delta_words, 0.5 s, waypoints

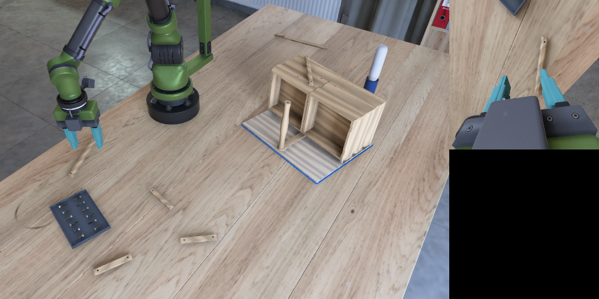R -362 692 748, 1 100 0, -100 1 -3, 56. Camera 1533, 0 69 72, 100 -1 0

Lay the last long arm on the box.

R left 34 down 20 away 33 cw 12
